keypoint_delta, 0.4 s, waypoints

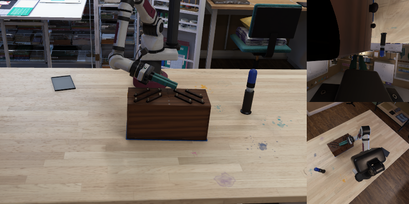R 106 629 1297, 93 28 -26, 27 -1 96, 6. Camera 808, 2 48 88, 100 -4 0

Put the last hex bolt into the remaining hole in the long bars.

R501501501501502506498502495
